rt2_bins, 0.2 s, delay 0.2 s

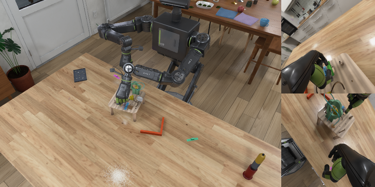R 335 -159 904, -47 -17 -87, 81 30 -50, 14, tips 17 27 107, 17 68 108, 6 44 74, -10 40 66, -21 39 60. L 605 -12 882, 0 0 -100, -96 -28 0, 5, tips 18 -32 106, 18 -60 108, 7 -45 63, -10 -43 56, -22 -42 51. Base. Camera 1255 647 1890, -55 -43 -71, -60 80 -2

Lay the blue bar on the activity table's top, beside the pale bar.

0 128 128 128 128 128 128 218 128 128 128 128 128 128 128 128 128 128 128 128 128 128 128 127 127 120 128 128 128 255 128 128 128 128 128 128 128 128 128 128 128 128 128 128 128 128 128 128
